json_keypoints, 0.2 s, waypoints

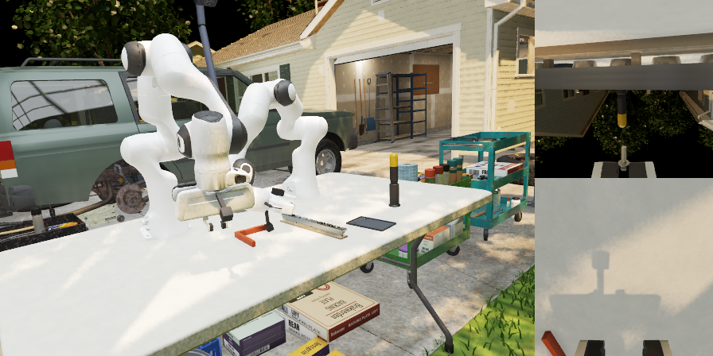R 570 -432 160, -13 4 -99, -26 -97 0, 24. L 366 -5 83, 24 92 -31, -97 26 2, 6. Camera 1389 -882 447, -78 60 -19, 62 78 -8
{"right": {"points": [585.2, -436.5, 278.7, 575.6, -410.4, 159.8, 564.2, -453.0, 159.6]}, "left": {"points": [337.1, -115.7, 119.9, 353.4, -1.8, 83.3, 378.7, -8.6, 82.7]}}

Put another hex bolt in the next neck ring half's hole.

{"right": {"points": [585.2, -436.4, 278.6, 575.6, -410.4, 159.8, 564.2, -453.0, 159.6]}, "left": {"points": [337.6, -119.5, 101.3, 355.3, -5.5, 65.9, 379.0, -11.8, 65.9]}}
